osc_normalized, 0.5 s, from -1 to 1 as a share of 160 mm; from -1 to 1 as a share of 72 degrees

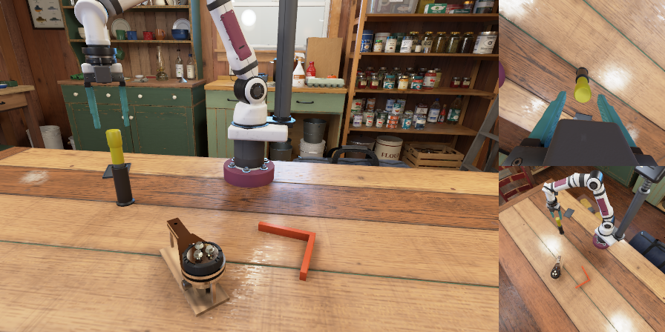R 221 -319 228, 0 -1 -100, 51 -86 0, 54. Camera 861 99 395, -92 -10 -38, -12 99 1

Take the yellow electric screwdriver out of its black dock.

[-0.001, -0.003, -0.096, 0.000, 0.000, 0.000, -0.36]
